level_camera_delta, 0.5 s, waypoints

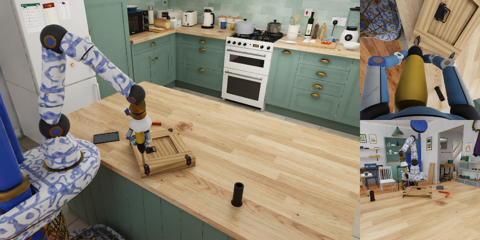R -159 651 968, 3 98 21, 97 -8 24, 27, tips 0 -36 146, 13 6 145, -13 5 146. Base. Camera 868, 0 49 87, 100 0 0

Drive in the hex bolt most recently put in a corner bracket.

R499506494506500500485t500538482i481476481m525476476 B500500500
